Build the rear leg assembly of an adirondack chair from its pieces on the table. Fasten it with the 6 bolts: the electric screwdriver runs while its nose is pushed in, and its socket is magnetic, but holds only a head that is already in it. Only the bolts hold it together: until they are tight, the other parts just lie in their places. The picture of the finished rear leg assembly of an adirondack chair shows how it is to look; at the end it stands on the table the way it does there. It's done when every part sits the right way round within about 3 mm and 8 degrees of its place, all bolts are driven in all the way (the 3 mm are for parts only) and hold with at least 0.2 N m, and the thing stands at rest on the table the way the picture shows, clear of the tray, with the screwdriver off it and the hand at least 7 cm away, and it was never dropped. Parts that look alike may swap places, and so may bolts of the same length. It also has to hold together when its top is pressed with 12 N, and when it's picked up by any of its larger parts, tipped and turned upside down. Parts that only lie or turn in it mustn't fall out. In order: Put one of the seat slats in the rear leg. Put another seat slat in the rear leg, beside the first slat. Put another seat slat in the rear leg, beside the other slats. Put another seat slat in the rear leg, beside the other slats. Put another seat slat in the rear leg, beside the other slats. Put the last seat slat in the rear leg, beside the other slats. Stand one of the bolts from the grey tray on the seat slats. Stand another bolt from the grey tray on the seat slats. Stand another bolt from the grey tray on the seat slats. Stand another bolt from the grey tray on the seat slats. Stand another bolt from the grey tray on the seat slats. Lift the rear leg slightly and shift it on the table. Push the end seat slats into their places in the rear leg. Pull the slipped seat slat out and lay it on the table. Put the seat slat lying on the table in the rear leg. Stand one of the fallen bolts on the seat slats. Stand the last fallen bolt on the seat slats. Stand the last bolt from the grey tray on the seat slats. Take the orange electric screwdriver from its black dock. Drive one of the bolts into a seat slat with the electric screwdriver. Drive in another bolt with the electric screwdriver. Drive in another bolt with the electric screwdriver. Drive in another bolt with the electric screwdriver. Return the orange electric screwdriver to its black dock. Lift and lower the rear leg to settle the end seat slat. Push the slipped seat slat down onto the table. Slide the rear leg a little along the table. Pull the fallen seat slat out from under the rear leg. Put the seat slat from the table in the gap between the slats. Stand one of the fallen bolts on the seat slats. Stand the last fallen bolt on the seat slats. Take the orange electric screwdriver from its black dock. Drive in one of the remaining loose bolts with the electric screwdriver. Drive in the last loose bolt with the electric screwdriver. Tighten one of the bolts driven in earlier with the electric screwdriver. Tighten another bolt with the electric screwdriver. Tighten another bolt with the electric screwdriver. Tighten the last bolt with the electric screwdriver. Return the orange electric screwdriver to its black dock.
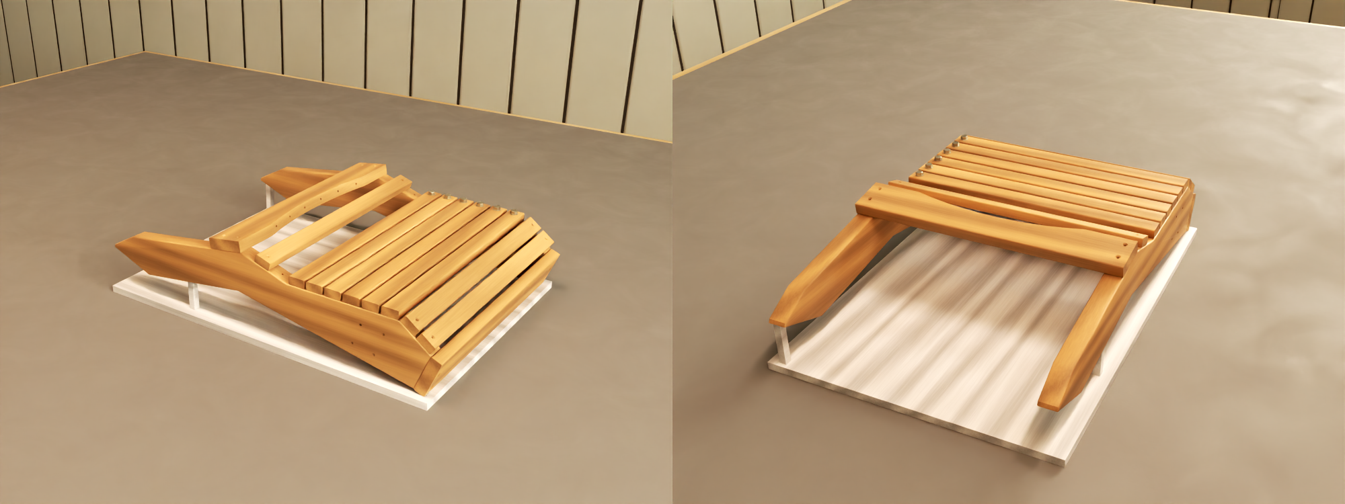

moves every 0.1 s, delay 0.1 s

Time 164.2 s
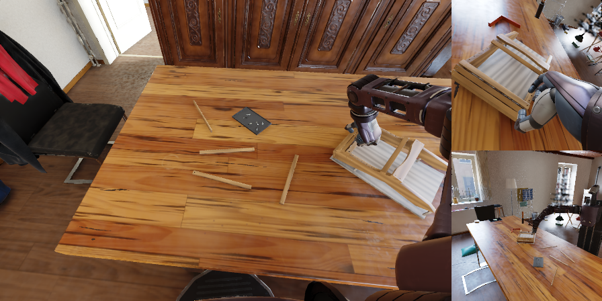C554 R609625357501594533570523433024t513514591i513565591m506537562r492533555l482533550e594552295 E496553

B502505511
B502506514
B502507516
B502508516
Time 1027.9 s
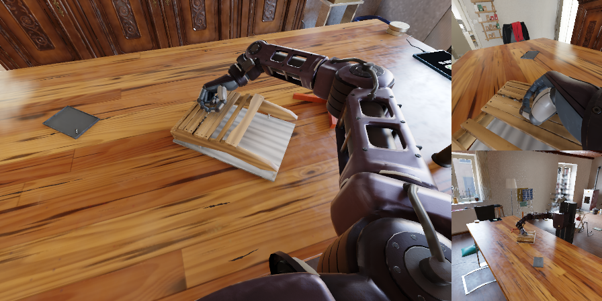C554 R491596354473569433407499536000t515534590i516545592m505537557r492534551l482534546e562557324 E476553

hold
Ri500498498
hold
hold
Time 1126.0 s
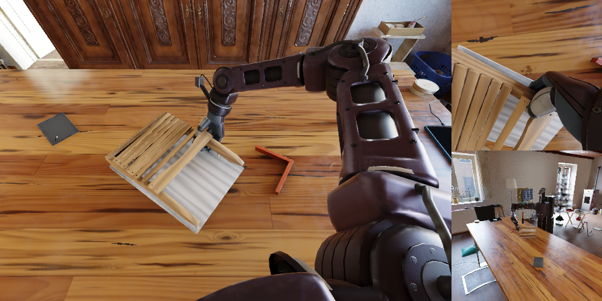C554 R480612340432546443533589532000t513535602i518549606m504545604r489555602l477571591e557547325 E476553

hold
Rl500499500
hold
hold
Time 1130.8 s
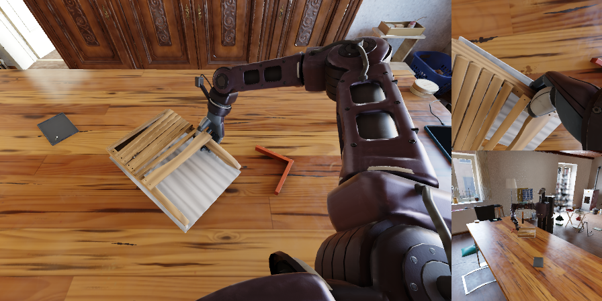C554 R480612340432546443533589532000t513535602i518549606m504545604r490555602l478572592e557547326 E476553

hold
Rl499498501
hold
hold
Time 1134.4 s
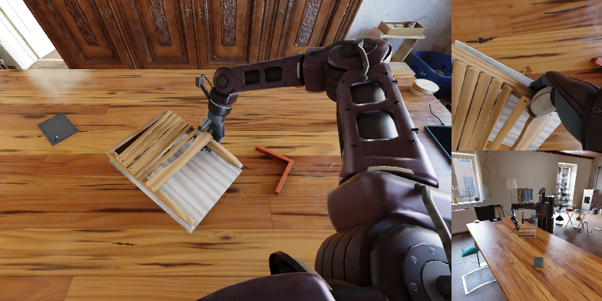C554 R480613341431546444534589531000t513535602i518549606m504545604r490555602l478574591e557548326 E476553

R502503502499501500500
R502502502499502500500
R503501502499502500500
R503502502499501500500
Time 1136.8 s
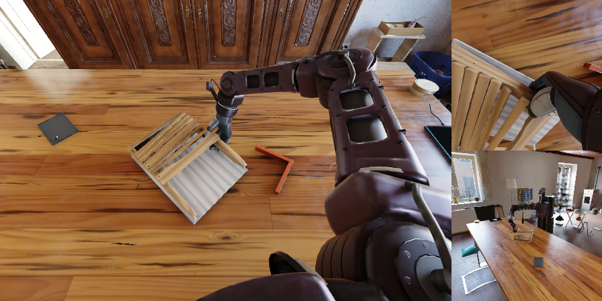C554 R486621349430550449545586522001t513534602i518549606m504546604r490556602l478574591e555552326 E476553

hold
hold
hold
Rr499499500
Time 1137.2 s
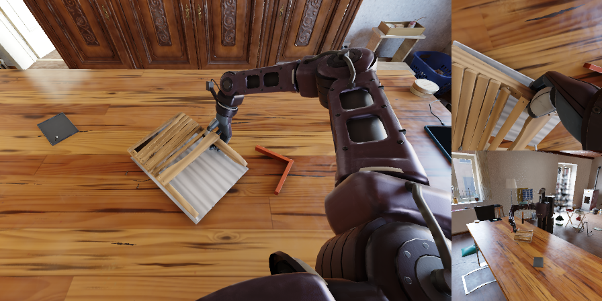C554 R486621348430550449545587523000t513534602i518548605m504546604r490556602l478575591e555552326 E476553

hold
hold
hold
hold
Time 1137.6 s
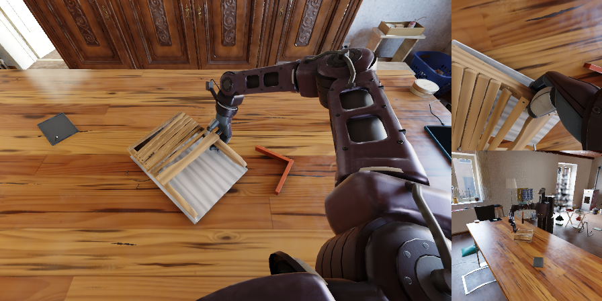C554 R486621348430550449545587523001t513534602i518548606m504546604r490556602l478575591e555552326 E476553

hold
hold
hold
hold
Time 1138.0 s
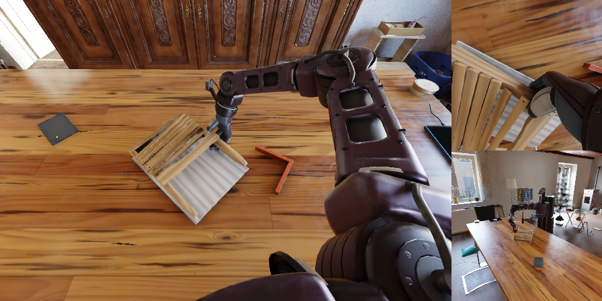C554 R485621348430550450545586523001t513534602i518549606m504545604r490556602l478574591e554552326 E476553

hold
Ri499491497
hold
hold
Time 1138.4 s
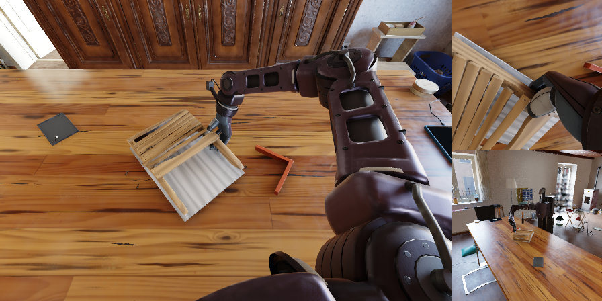C554 R486621349429549449544587522000t513535602i518548606m504545604r490556602l478573592e555552326 E476553

Ri500495498
Ri500494498
hold
hold
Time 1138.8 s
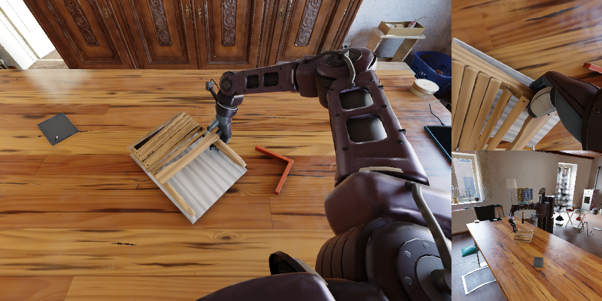C554 R486621348430550449545586523000t513534602i518548605m504546604r490556602l478574591e555552326 E476553

Rl499498501
hold
hold
Rl499498501
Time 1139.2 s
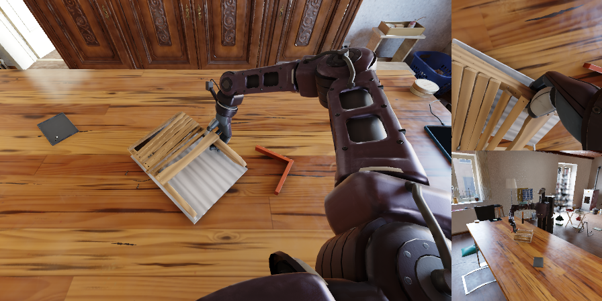C554 R486621348430550449545587523001t513534602i518548605m504546605r490556602l478576591e555552326 E476553

hold
hold
Rl499499500
hold
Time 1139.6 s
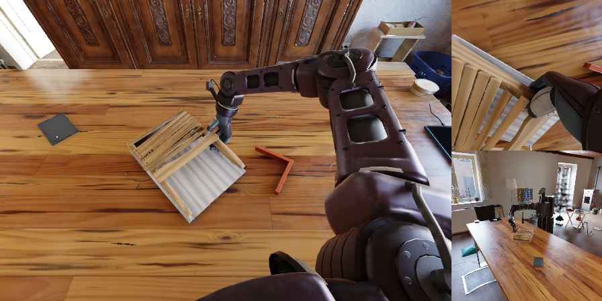C554 R486621348430550449545587523000t513533602i518547605m504546604r490557602l478577591e555552326 E476553

hold
Ri500495499
hold
Ri499494498
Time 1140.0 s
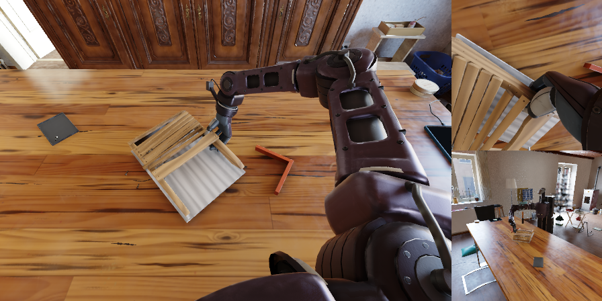C554 R486621348429549449544587522001t513533602i518548605m504545604r490557602l478575591e555552326 E476553

Rr499499500
Rr500499500
hold
Rl499500500
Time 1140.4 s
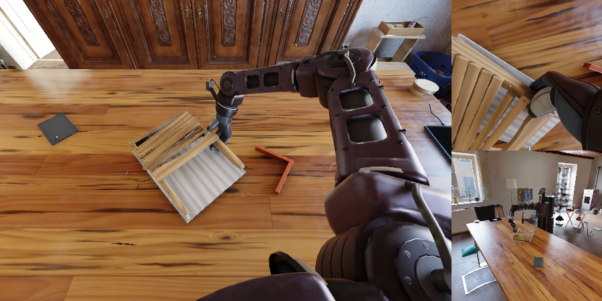C554 R486621348430550449545587523000t513534602i518548606m504545604r490558602l478575592e555552326 E476553

hold
hold
hold
Ri500490497r499499500
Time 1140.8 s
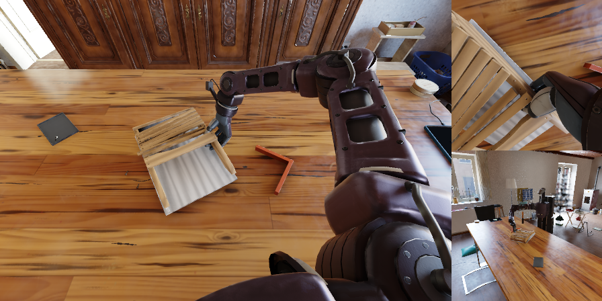C554 R486621348430549449545587522001t515535602i517551606m504545604r490556602l478574592e555552326 E476553

hold
Rr500499500
Rr500498500
hold
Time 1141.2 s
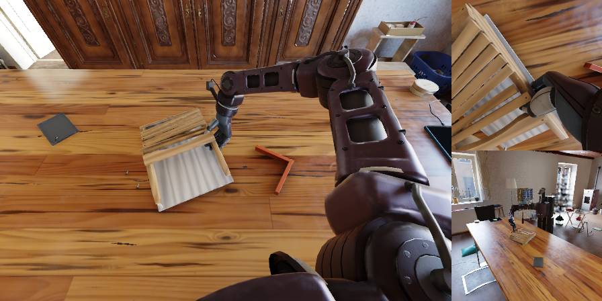C554 R486621348429549449544587522002t516535602i517552606m504546605r489556602l477574592e555552326 E476553

hold
Rr500498500
R499498499501500501500
hold
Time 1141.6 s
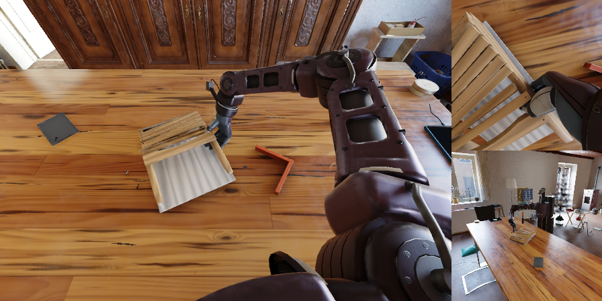C554 R486621348429549449544587522002t515534602i517551606m504545604r490554602l477574592e555552326 E476553

Rr500498499
R500497498
R500497499500500503500r500499499
Rl499499500
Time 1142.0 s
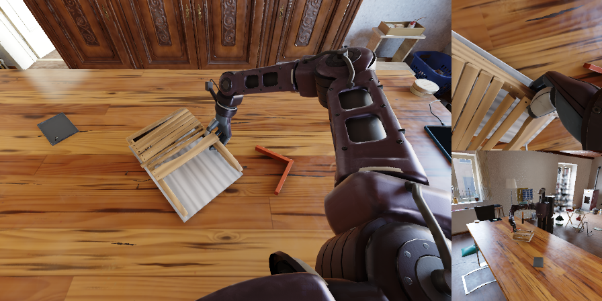C554 R485621348430550449545586524002t511533602i518549605m504546605r490554602l478577591e554552326 E476553

R500498499
Rl500501500
hold
Rt499504499i500492498
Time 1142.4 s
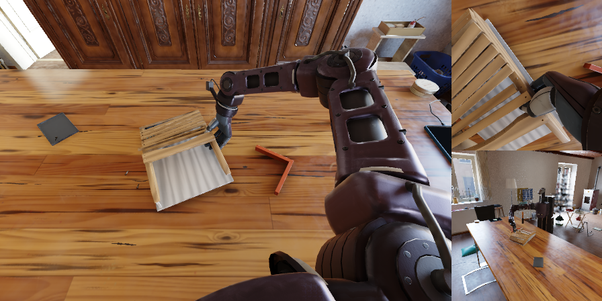C554 R485621348429549449544587523001t515534602i517550606m504545604r490553601l477573592e555552326 E476553

Rt498503499i500490497
hold
hold
hold
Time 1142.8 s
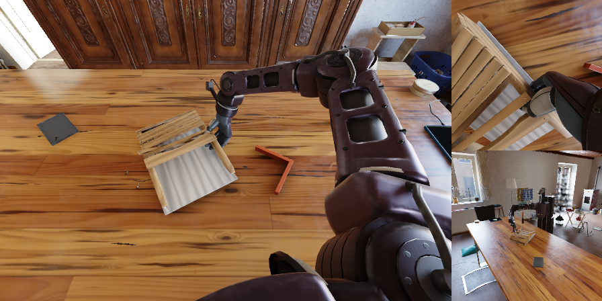C554 R485621348429550449544587523001t515534602i518551606m504546604r490553601l477575592e555552326 E476553

Rr499500500
Rr499500500l499499500
hold
Rl499498501
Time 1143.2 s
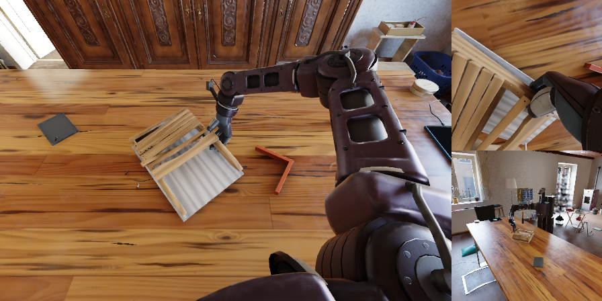C554 R486621348429549449544587523000t513534602i518548605m504546605r490555602l477577591e555552326 E476553

Rl500497501
hold
Rr500499500l500497501
Rl499498501
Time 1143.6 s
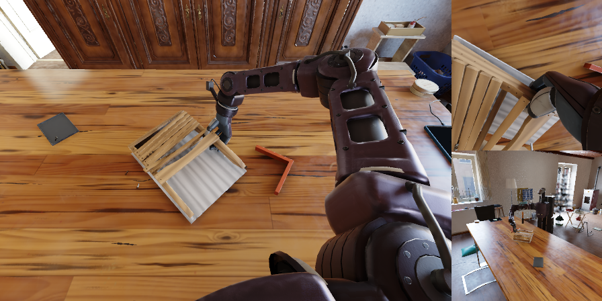C554 R486621349429550450544587523001t513534602i518549605m504546605r490556602l478576591e555552326 E476553

hold
Rr499499500l499498501
Rl499499500
hold
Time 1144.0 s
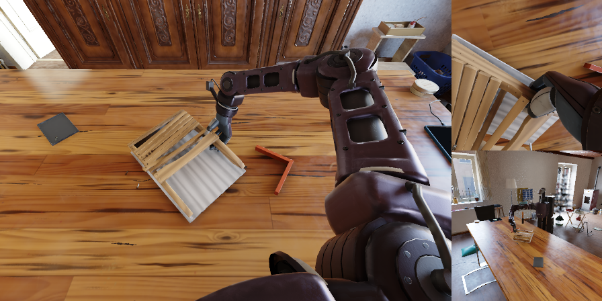C554 R486621348429550449544587523000t513534602i518547605m504546605r490557602l478577591e555552326 E476553

hold
Rt500504499r500499500
Rl499499500
hold
